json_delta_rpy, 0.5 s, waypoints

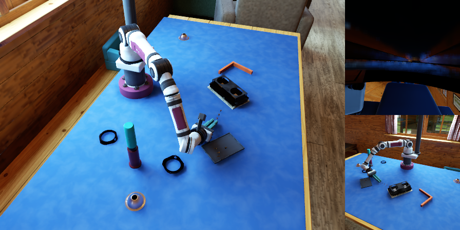R 422 -124 15, 25 91 -34, -96 27 2, 6. Camera 486 -901 814, -22 67 -71, 95 31 0

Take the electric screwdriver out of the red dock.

{"arm": {"position": {"x": 0.0, "y": 0.1, "z": 4.1}, "rotation": {"roll": -0.2, "pitch": 0.4, "yaw": 0.0}, "grip": 0.27}}
